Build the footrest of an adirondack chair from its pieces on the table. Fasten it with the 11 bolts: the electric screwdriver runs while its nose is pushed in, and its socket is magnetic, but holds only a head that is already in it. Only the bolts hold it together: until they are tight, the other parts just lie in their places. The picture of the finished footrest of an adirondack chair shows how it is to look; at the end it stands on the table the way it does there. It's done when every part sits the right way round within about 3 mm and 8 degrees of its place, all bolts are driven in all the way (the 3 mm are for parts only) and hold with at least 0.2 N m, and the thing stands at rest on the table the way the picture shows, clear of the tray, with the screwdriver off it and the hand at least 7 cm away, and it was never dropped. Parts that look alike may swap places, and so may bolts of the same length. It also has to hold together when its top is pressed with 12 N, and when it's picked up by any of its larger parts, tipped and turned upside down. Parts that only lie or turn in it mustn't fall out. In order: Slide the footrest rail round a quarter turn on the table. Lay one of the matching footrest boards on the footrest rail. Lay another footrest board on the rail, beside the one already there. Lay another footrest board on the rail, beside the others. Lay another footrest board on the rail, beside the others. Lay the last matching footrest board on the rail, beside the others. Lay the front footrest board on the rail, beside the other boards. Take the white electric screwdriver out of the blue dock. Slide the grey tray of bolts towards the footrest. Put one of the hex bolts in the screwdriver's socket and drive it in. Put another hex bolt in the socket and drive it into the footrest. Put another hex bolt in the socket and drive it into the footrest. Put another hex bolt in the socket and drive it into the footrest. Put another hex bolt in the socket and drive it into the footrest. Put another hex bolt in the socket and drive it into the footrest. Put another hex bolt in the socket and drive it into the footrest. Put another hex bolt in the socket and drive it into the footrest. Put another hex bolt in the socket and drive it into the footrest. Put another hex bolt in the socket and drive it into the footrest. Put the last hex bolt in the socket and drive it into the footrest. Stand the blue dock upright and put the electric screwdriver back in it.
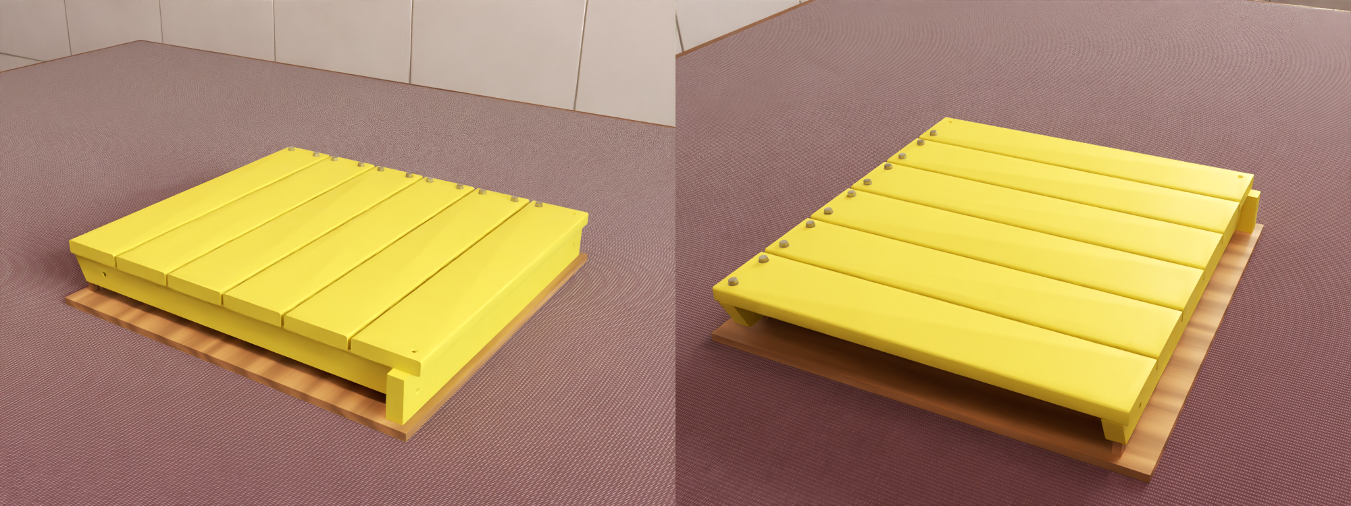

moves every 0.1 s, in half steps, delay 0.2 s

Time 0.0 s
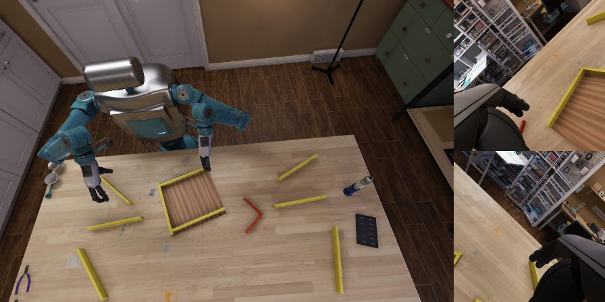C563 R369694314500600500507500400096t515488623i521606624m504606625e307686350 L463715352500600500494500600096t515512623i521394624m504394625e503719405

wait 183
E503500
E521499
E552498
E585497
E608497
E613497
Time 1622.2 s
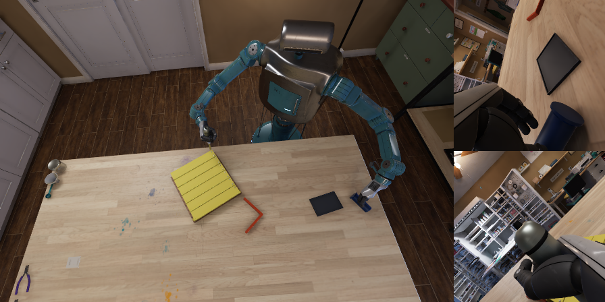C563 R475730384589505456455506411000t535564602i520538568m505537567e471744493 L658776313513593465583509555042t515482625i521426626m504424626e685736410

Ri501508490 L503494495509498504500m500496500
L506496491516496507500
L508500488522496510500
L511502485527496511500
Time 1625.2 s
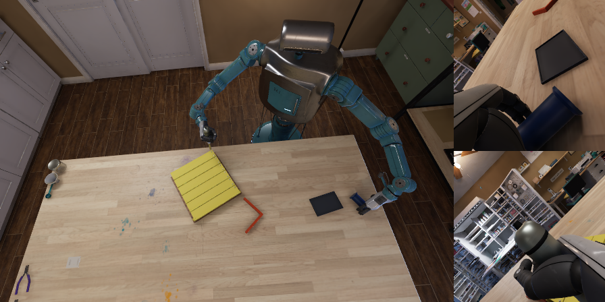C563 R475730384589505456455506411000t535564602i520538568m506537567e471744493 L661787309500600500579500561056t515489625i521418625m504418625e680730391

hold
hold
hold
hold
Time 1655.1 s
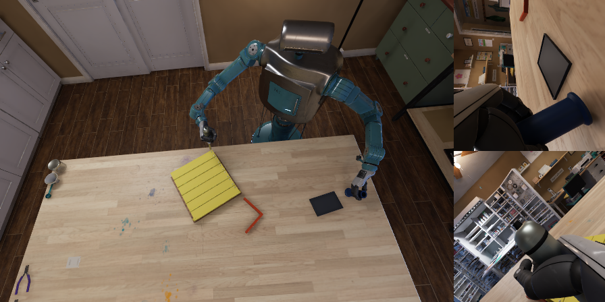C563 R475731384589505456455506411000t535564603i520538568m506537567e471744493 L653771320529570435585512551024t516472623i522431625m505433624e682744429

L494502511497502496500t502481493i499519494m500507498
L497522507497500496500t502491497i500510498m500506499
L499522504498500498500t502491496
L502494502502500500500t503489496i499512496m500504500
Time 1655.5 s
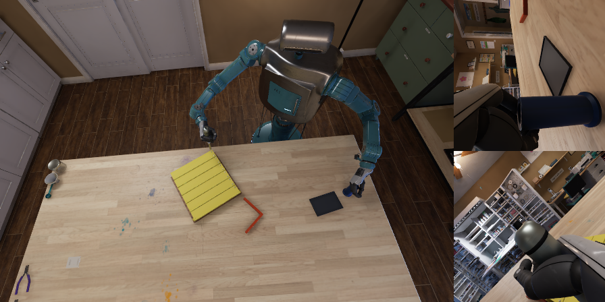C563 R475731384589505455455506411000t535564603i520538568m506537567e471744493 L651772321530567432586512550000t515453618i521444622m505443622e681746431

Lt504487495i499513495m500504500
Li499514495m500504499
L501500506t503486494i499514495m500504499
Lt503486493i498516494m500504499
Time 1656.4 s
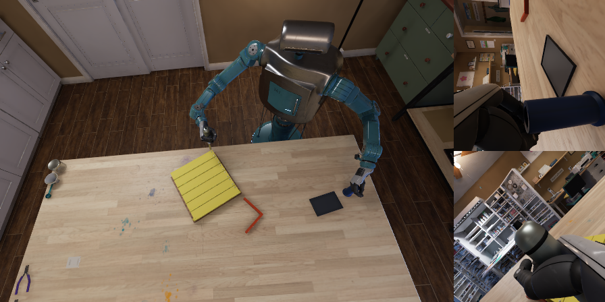C563 R475731384589505456455506411000t535564603i520538568m506537567e471744493 L652768321530568433586511550000t515451619i521445624m504447622e682745431

hold
Rm500510490 Lt505484492i503517493
hold
Li503518493m501505498
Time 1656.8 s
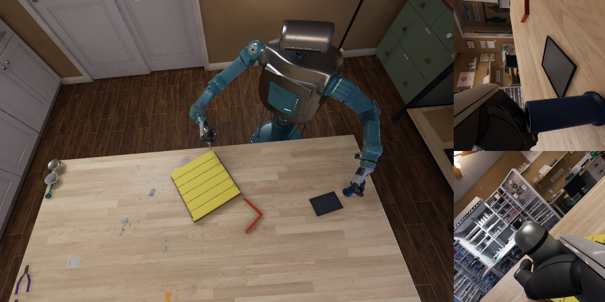C563 R475731384589505456455506411000t535564603i520538568m506537567e471744493 L652768321530568433586512550000t513452619i516445624m504447622e682745431

hold
Lt505483492
Li503518492m500506498
hold
Lt505482491m500506497
Li503519492
hold
hold
Lm501506497
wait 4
Rm499509490 Li503519491
hold
hold
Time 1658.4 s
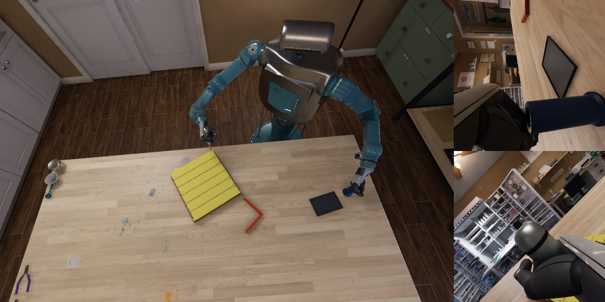C563 R475730384589505456455506411000t535564603i520538568m505537567e471744493 L651767321530567432586512550000t514452620i518445625m505448623e682745431

Rm500509490
hold
Li496517492
hold
Rm501509490
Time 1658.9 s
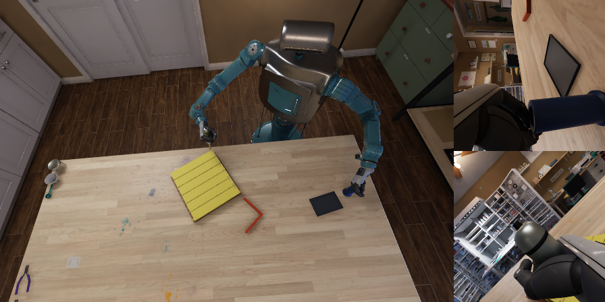C563 R475731384589505455455506411000t535564603i520538568m505537567e471744493 L651767320530567432585513550000t515451620i523447624m505448623e682745430

Lt503484492
L504512509502502500500i494513494m500507497
hold
hold
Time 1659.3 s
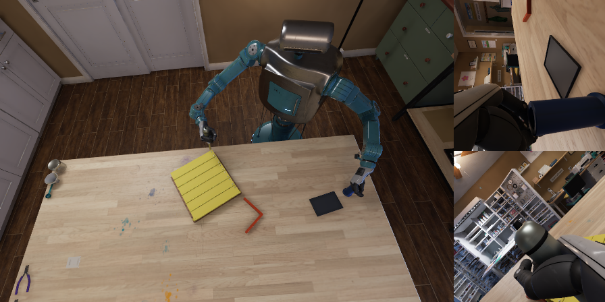C563 R475731384589505455455506411000t535564603i520538568m506537567e471744493 L651767320530567432586513550000t515448619i525451623m505448623e681745430

Lt503487493m501507497
hold
hold
Lm500507496
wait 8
Rm500509490
hold
hold
hold
hold
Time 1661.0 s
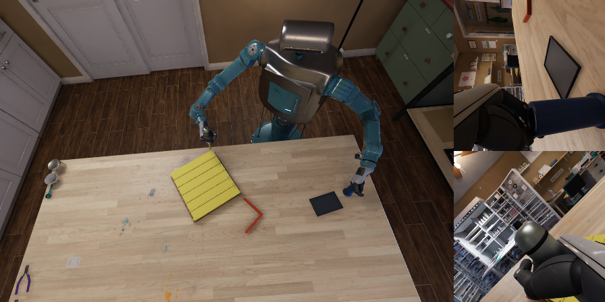C563 R475731384589505456455506411000t535564603i520538568m505537567e471744493 L651767321529568432586513550000t516444618i525454622m504449623e682745431

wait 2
Ri501507489 L507526503t502494497i495507497m500504498
L506524501t500512503i496493501m500492501
L507516503t500528507i498479503m500485502
L509508504t500536508i500478503m500480502
L509496502t501541508i500478502m500483502
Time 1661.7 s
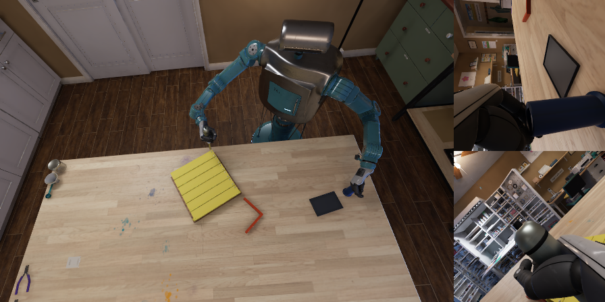C563 R475731384589505456455506411000t535564603i520538568m505537567e471744493 L651768320530568433586512550000t514444616i522448623m504445623e682745430

L505480497t501522503i498489501m500492501
L505470495t500501500i498501500m500502500
L505458495t500499500i499499500m500497500
L504450497t500505500i500493500m500491500
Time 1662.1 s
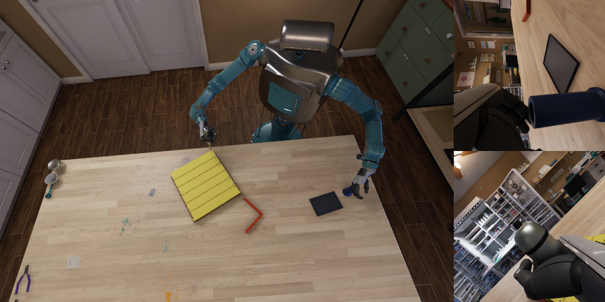C563 R475730384589505456455506411000t535564603i520538568m505537567e471744493 L653765319529568433586512550037t515481625i521428626m504429626e683743429

L502444498t500512500i500487500m500486500
L500450500
Ri501508490 L500464500
L500480500
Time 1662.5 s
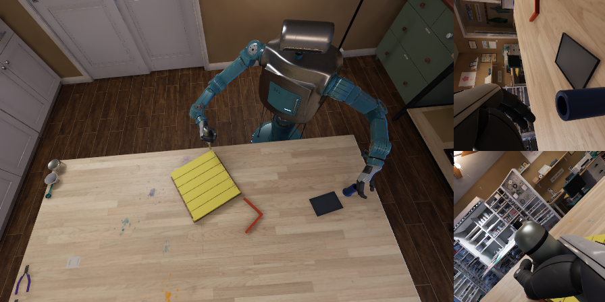C563 R475730384589505456455506411000t535564603i520538568m505537567e471744493 L653753319529568433586512550057t515489625i521417626m504416626e686739426

L500492500
hold
hold
hold
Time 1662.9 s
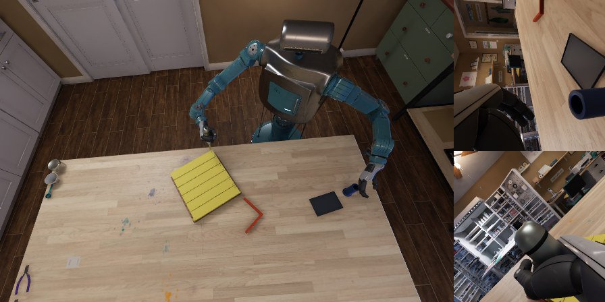C563 R475730384589505456455506411000t535564603i520538568m505537567e471744493 L653752319529568433586512550059t515490625i521416626m504416625e687738426

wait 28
Ri502507490
hold
hold
Rm500509489
hold
hold
hold
R500498500i501508490 Lt500503500i500497500m500497500
R498492500 L502496502498500498500t500509500i500491500m500492500
R495482503500504500500 L505490503496500499500t500510500i500490500m500491500
R491470504500506500500 L505484505494502499500
R487464505500508500500m500509490 L506480507494504499500
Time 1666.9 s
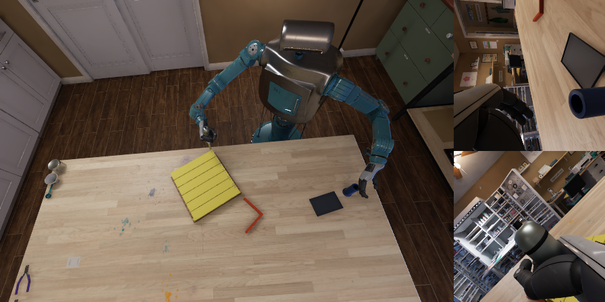C563 R475729384589504455454506411000t535564603i520538568m505537567e470743493 L654751319530567432586512550074t515498625i521408626m504409626e687738426

R487460505500508498500 L508476507492504500500
R487462505500506498500i501508490 L508476507491502498500
R491470504500504500500 L505482505494502499500
R493480504500504500500 L503488504496502499500
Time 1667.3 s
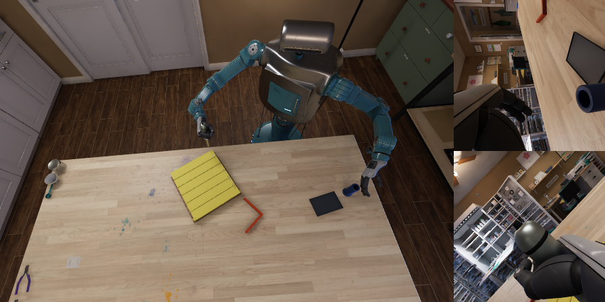C563 R472721385587503450450506414000t535564603i520538568m505537567e468741495 L655746320529563428587514547080t515501625i521406626m504406625e687737429

R496490501 L502494502
R498494500
hold
hold
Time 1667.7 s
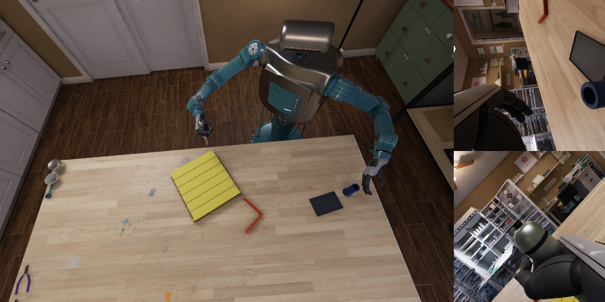C563 R471719385586502449449506414000t535564603i520538568m505537567e467740495 L655744321528561426588515546080t515501625i521406626m504406625e687737430

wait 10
Ri500508490
hold
hold
hold
B500500503
Rt500502498i502507490 B500501511
B500503520
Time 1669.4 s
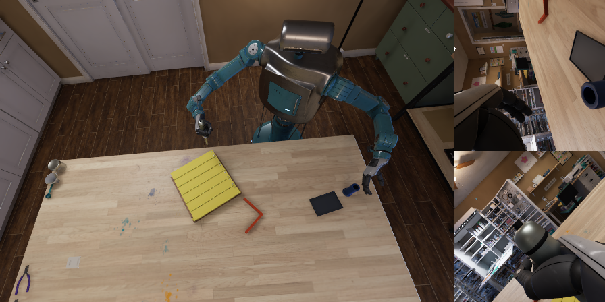C563 R471719385586502449449506414000t535564603i519538568m505537567e467740495 L656744321529561426588515546080t515501625i521406626m504406625e688737430

B500504529
Rt499501500 B500505537
B500506546
B500507553
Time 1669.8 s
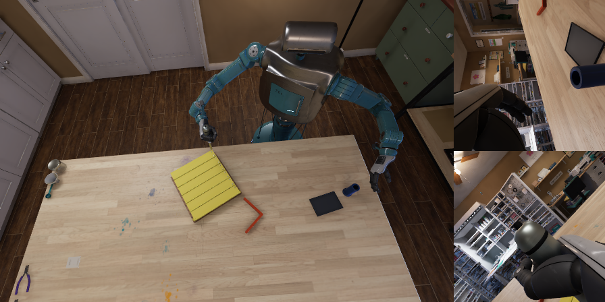C563 R483719373591502458458506410000t535564602i520538568m505537567e468740484 L673744327536561430582515555080t515501625i521406626m504406625e693737438

Rm500510491 B500508559
B499509565
B499510570
B499510574
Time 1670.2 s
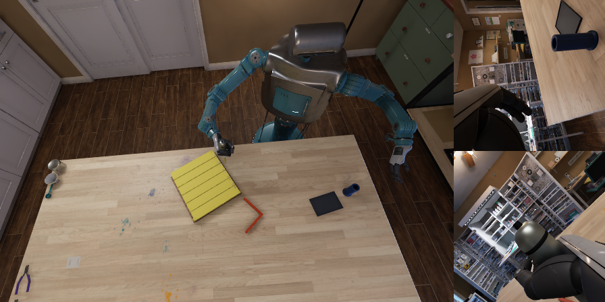C563 R509719352597502476476506403000t535564603i520538568m505538567e473740460 L704744344548561438571515569080t515501625i521406626m504406625e702737455

Rm500509490 B500510577
B500511580
B499511581
B499511581
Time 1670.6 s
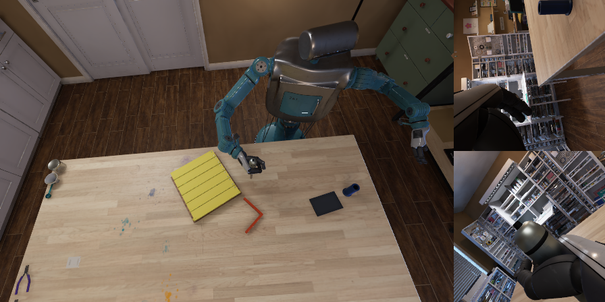C563 R546719334600502500499506400000t535564603i520538568m505538567e485740431 L738744372562561451552515584080t515501625i521406626m504406625e710737479

B499511580
B499510578
B499510575
B500509571
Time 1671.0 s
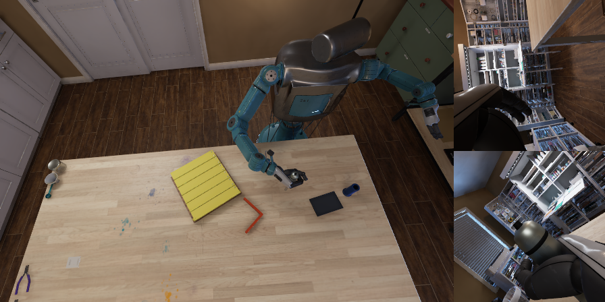C563 R583719326598502521521506402000t535564603i520538568m505538567e505740405 L762744404571561465533515593080t515501625i521406626m504406625e711737506

B500509566
Rm501509489 B500508560
B500507553
B500506546
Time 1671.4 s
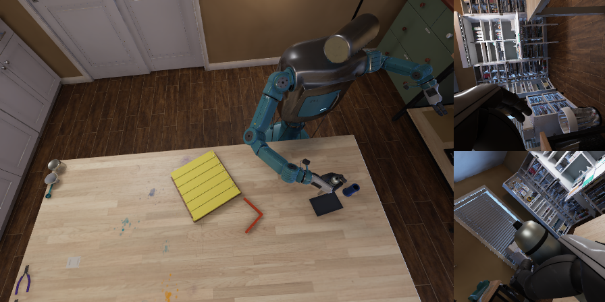C563 R618719326591502540540506409000t535564603i520538568m505537567e526740387 L777744439576561480514515598080t515501625i521406626m504406625e707737528

B500505539
Ri500508490 B500504531
B500503522
Rm500509490 B500502513
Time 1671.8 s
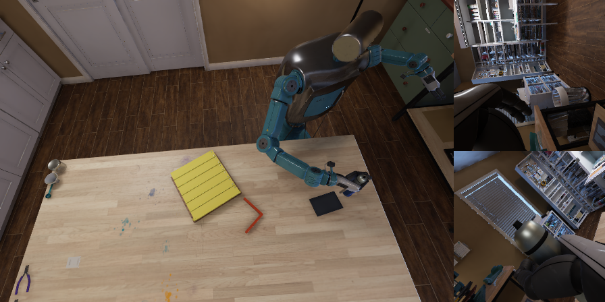C563 R639719329586502551551506414000t535564603i520538568m506537567e541740378 L783744460578561490501515599080t515501625i521406626m504406625e703737541

hold
Rt500502499
hold
Rt500503498i502508490
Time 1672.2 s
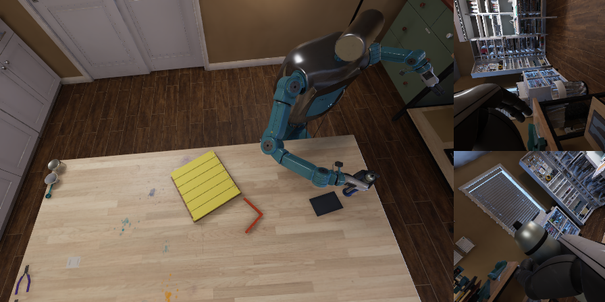C563 R643719330585502553553506415000t535564603i519538568m506537567e543740377 L784744465579561492499515599080t515501625i521406626m504406625e702737543

hold
hold
Rt499501499
Rm500509490
hold
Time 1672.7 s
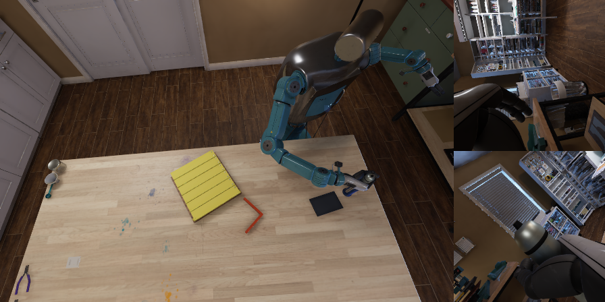C563 R643719330585502553553506415000t535564602i520538568m506537567e543740377 L784744465579561492499515599080t515501625i521406626m504406625e702737543

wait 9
Rm499509490
hold
hold
hold
Rm500509490
Ri501508490
Rm501509490
R501498502
R508500504
R518500509
R530500515
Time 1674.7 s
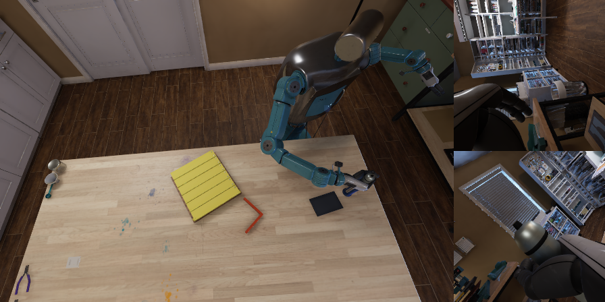C563 R643719330585502553553506415000t535564602i520538568m506537567e544740377 L784744465579561492499515599080t515501625i521406626m504406625e702737543

R539500517
R550502521
R552504523
R546502522
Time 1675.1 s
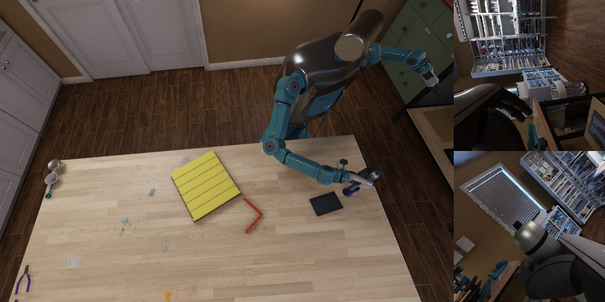C563 R651719333585502553553506415000t535564602i520538568m506537567e548741376 L784744465579561492499515599080t515501625i521406626m504406625e702737543

R535500515
R524500511
R515500506
hold
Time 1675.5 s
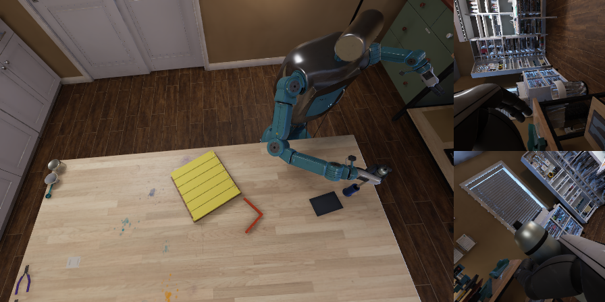C563 R660720337585502553553506415000t535564602i520538568m506537567e552741376 L784744465579561492499515599080t515501625i521406626m504406625e702737543

hold
Ri501507490
hold
hold
hold
hold
hold
hold
hold
hold
hold
hold
hold
Rm500509490
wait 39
Ri502507489
hold
hold
R498502501
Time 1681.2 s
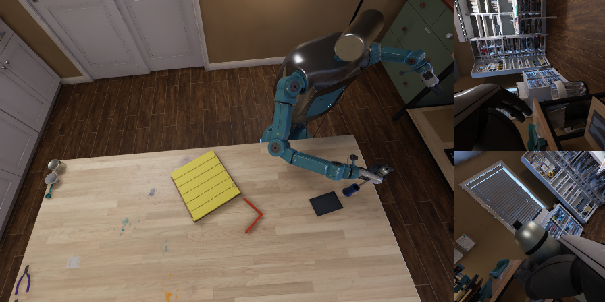C563 R660720337585502553553506415000t535564602i520538568m505537567e552741375 L784744465579561492499515599080t515501625i521406626m504406625e702737543

R498508501
R498516501
R498520501
R498520501i501508490
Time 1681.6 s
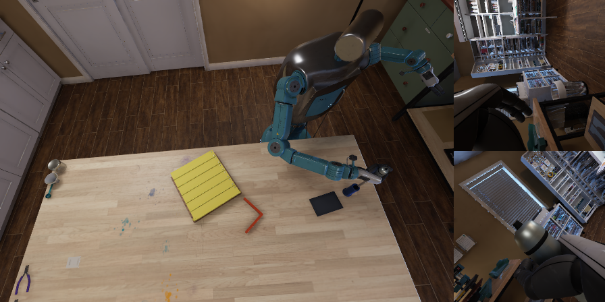C563 R660722337585502553553506415000t535564602i520538568m505537567e552742376 L784744465579561492499515599080t515501625i521406626m504406625e702737543

R500514500498498501500
R500508500
hold
hold
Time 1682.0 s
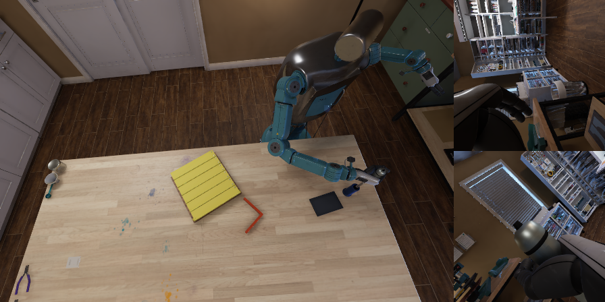C563 R660725338584502554554506416000t535564602i520538568m505537567e553744377 L784744465579561492499515599080t515501625i521406626m504406625e702737543

hold
hold
Ri501508490
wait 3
R499502498
R497506500
R498508501
R500508503
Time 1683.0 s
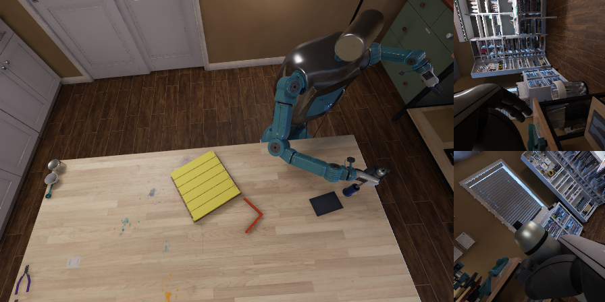C563 R659725337584502554553506416000t535564602i520538568m505537567e553744378 L784744465579561492499515599080t515501625i521406626m504406625e702737543

R501508502
R500510500501500502500
R500510500
R500510500
